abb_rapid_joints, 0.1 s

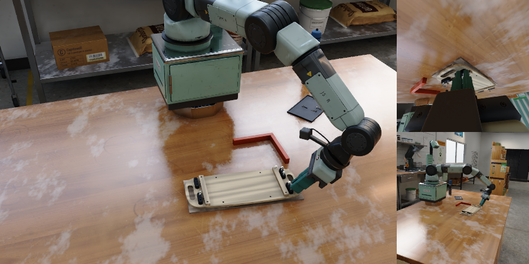R joints -16 79 13 51 -28 80 -18, 524 116 803, -32 -40 -86, 78 -62 0, 6. Camera 1178 -361 1541, -77 24 -59, 30 95 0
MoveAbsJ [-16.3,79.5,12.9,50.9,-27.8,79.8,-17.5], vmax, fine, tool0;
g_MoveTo 6.2;

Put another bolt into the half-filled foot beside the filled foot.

MoveAbsJ [-16.3,79.8,12.9,50.7,-27.8,79.8,-17.5], vmax, fine, tool0;
g_MoveTo 3.8;
